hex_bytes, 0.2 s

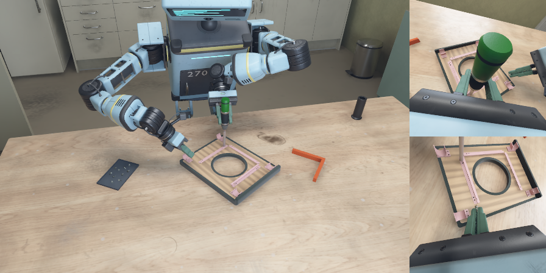R -66 803 955, 60 80 6, 54 -35 -76, 2. L 71 719 1053, 8 57 -82, -100 0 -10, 31. Base. Camera 876, -1 60 80, 100 1 0

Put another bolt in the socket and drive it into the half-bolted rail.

92B8908DC7A48C6B59FF6800800800800800800FFF800800800
